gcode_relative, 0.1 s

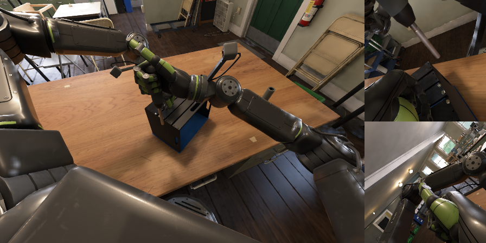R 263 212 431, -82 56 9, 57 80 17, 0, tips 64 95 80, 22 34 62, 5 32 58, -11 29 54, -28 42 70. L 406 218 209, 0 1 -100, 29 96 1, 0, tips 18 -39 106, 19 -52 108, 6 -44 68, -10 -41 60, -22 -40 54. Base. Camera 92 28 607, 56 20 -81, 35 -94 0

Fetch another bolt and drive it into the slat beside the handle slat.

G4 P0
